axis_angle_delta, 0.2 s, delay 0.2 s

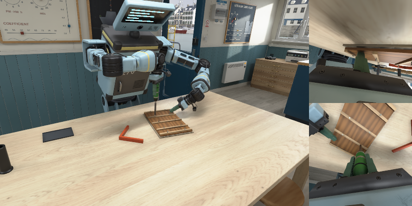R 331 24 945, 0 0 -100, 50 -86 0, 30. L 326 167 790, -55 -55 -63, 71 -70 0, 0. Base. Camera 1241 -632 1321, -76 54 -37, 57 82 3

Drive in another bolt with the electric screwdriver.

right position: 0.0 0.0 0.0; gripper: 0.0
left position: -0.1 0.1 -0.6; rotation: 0.89 -0.45 -0.09 0.6
